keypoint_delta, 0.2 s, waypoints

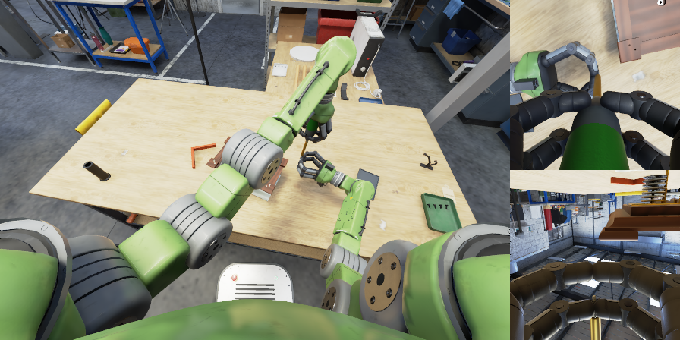R 184 601 444, -82 0 57, -57 0 -82, 0, tips 18 -7 130, 18 5 129, -18 6 131, -18 -8 130. L 190 459 441, 2 100 -1, -75 3 66, 6, tips 19 11 129, 18 -11 130, -18 -7 129, -18 10 129. Base. Camera 755, 0 84 54, 100 0 0

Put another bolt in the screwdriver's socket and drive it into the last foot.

R500501500503499504498499496t500502498i500495497m500493496r500506497 L501499498503501496494501505t499490494i499524478m499517488r499476479 B500500500
